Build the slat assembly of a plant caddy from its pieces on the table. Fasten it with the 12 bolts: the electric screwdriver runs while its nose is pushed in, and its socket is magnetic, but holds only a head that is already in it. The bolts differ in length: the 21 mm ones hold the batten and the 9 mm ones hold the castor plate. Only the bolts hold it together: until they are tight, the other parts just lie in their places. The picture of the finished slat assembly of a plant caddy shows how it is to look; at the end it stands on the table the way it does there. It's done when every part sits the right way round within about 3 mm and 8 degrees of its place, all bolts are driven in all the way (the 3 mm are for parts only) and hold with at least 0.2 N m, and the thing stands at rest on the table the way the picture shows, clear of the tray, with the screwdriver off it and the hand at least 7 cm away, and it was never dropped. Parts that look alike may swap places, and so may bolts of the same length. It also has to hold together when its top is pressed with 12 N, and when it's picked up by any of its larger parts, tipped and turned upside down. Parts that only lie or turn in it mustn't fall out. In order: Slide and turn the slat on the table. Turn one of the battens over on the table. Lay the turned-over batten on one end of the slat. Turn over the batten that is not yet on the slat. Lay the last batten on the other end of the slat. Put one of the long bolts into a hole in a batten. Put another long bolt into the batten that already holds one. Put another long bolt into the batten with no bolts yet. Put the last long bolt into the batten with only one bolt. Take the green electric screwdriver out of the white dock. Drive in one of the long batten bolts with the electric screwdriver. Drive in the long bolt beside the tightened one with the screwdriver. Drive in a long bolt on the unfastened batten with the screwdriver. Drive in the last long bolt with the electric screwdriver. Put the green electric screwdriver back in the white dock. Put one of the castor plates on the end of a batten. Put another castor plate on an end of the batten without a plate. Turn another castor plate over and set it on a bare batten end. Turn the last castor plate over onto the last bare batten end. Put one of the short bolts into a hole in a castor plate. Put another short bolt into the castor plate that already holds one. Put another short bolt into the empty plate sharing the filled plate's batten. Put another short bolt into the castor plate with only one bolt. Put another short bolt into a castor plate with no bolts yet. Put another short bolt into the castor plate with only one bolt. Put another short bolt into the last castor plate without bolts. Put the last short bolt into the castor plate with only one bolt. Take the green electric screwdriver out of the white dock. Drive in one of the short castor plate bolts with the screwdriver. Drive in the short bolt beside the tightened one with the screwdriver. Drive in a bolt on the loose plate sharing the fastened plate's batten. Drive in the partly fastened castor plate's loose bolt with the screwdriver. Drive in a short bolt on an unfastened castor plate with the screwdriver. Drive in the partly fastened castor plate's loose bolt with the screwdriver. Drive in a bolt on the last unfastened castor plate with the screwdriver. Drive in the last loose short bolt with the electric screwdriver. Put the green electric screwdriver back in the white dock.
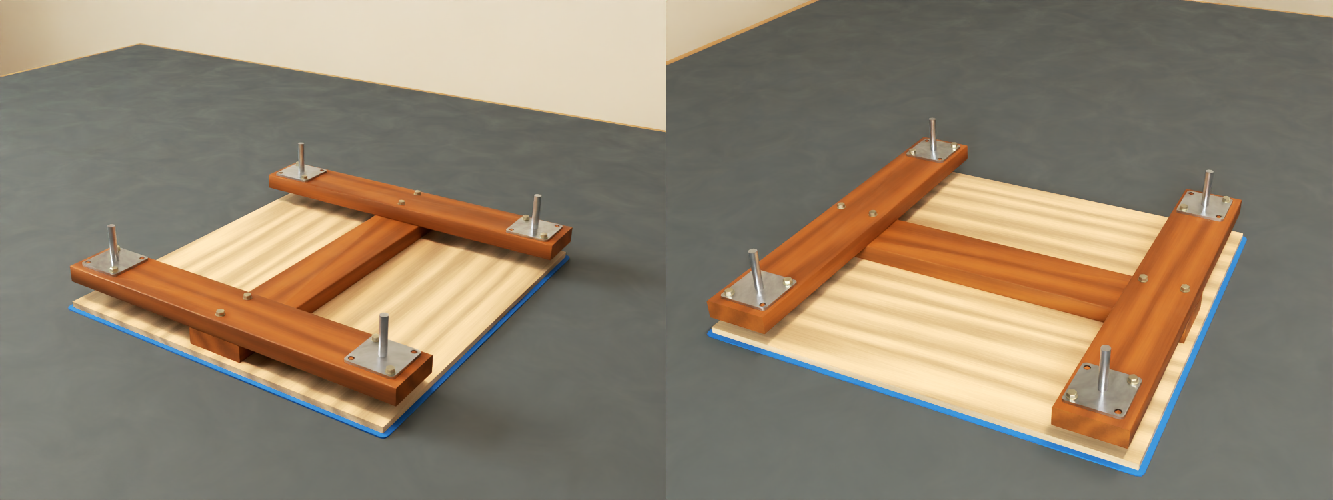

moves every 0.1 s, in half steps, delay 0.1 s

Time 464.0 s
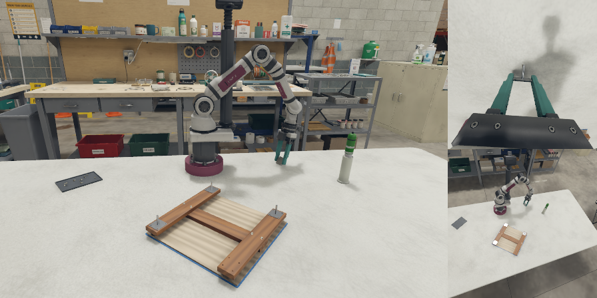C521 R567627534483598489555500417037

R498506500
R500504502
hold
hold
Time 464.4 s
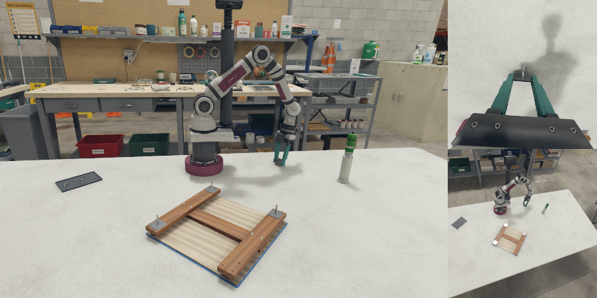C521 R566629534483598489555500417037

hold
hold
R500502502500500500515
hold
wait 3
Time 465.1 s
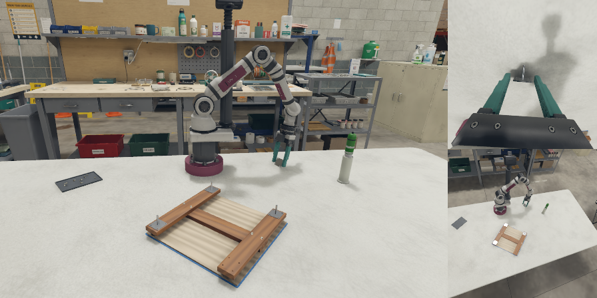C521 R566629534483598489556500417052

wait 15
R500498500
R502494500
R502486498
R502478498
R500472500498498502500
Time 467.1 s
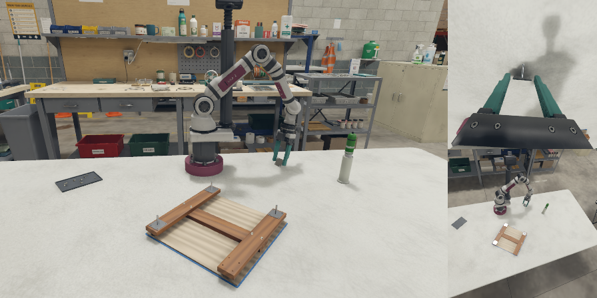C521 R566626534483598489555500417052

R502466500497494505500
R504464501494492509478
R509466502491488514500
R511470504488484519500
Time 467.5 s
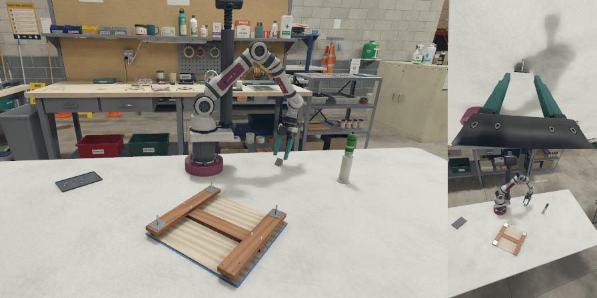C521 R567619534479597485559500420045

R511474504484484522500
R513478505481486524500
R516484507479490525500
R518492508479494525500
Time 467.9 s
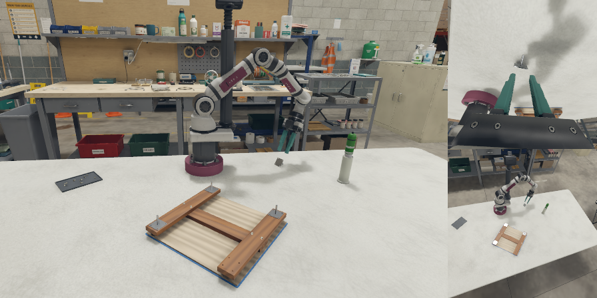C521 R570614535466589470568501427030

R518500508479498525500
R517508511480504523500
R515518513481512518500
R512526516484516513500
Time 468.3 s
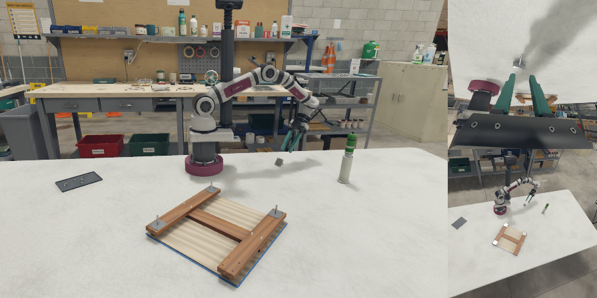C521 R574614538449575458566502425030

R505532513489516508500
R500534508493514506500
R494532501496512503500
R491526498498508500500
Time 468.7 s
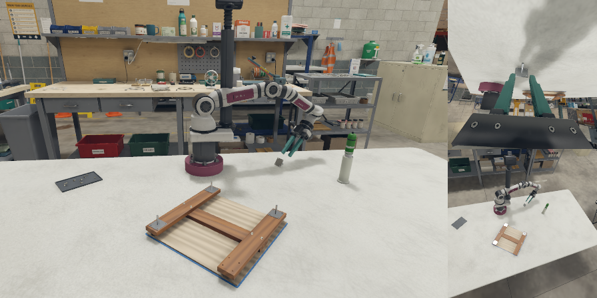C521 R575620540441570459558500418030

R491518496
R493510497
R498504498
hold
